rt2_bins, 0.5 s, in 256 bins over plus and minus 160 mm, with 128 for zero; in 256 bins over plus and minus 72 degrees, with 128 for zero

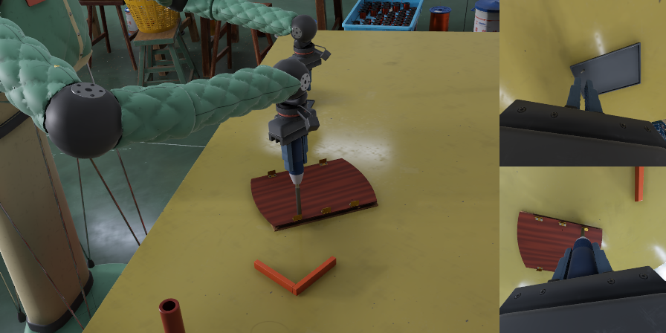R 767 -72 938, 3 -3 -100, -54 -84 1, 36. L 656 572 822, 0 0 -100, -59 -81 0, 9. Camera 1040 -1172 1655, -28 80 -54, 96 28 -9

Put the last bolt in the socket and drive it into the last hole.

0 128 128 126 128 128 128 255 128 128 128 128 128 128 233
